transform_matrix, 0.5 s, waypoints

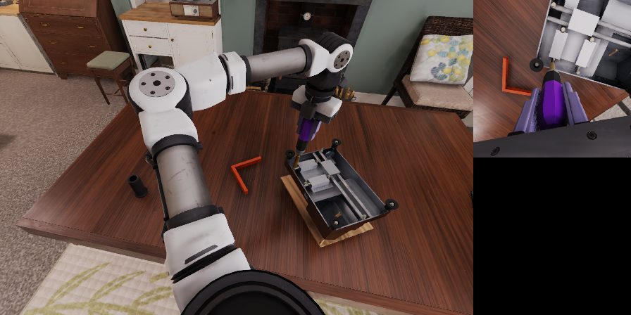R 751 -92 274, 0 0 -100, -52 -85 -1, 29. Base. Head 11 48. Camera 247 15 694, 66 13 -74, 19 -98 0
matrix: 0.854 -0.520 0.004 0.751 -0.520 -0.854 0.005 -0.092 0.001 -0.006 -1.000 0.274; gripper: 0.029
base: 0.000 0.000 0.000
head: 0.189 0.839

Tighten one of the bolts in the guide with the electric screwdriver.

matrix: 0.855 -0.519 0.004 0.753 -0.519 -0.855 0.002 -0.091 0.002 -0.003 -1.000 0.268; gripper: 0.017
